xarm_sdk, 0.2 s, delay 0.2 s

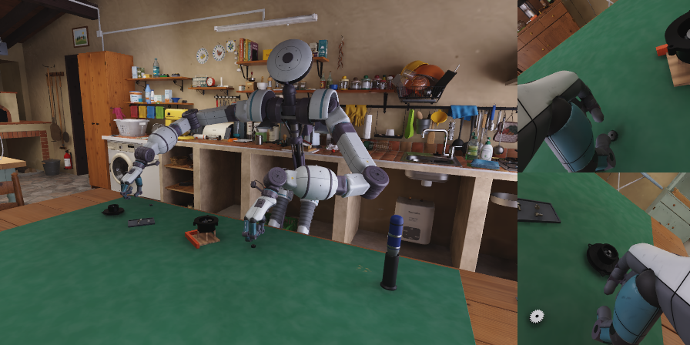R 632 -666 43, 0 0 -100, 100 0 0, 11, tips 24 36 133, 26 81 136, 9 54 93. L 722 143 35, 0 0 -100, -100 1 0, 12, tips 24 -35 133, 26 -80 136, 9 -54 93. Base. Camera 1669 665 531, -86 -46 -21, -48 88 2
right.set_servo_cartesian([632.1, -665.9, 42.9, -179.8, 0.3, 89.9])
right.set_gripper_position(81)
right.move_thumb(24.0, 35.9, 133.1)
right.move_index(25.9, 80.7, 135.8)
right.move_middle(8.8, 54.4, 93.1)
left.set_servo_cartesian([722.2, 142.6, 34.7, 179.9, -0.2, -90.5])
left.set_gripper_position(84)
left.move_thumb(23.8, -35.3, 133.0)
left.move_index(26.1, -80.4, 135.6)
left.move_middle(8.6, -54.4, 92.6)
base.move(0.0, 0.0, 0.0)

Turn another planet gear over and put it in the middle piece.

right.set_servo_cartesian([632.2, -665.7, 43.0, -179.8, 0.3, 89.9])
right.move_thumb(24.1, 35.1, 133.1)
right.move_index(25.9, 80.7, 135.7)
right.move_middle(8.0, 54.5, 92.8)
left.set_servo_cartesian([733.5, 147.7, 42.7, 179.9, -0.2, -93.1])
left.set_gripper_position(86)
left.move_thumb(23.8, -35.4, 133.1)
left.move_index(26.1, -80.2, 135.6)
left.move_middle(8.6, -54.4, 92.5)
base.move(-0.1, 0.0, 0.0)
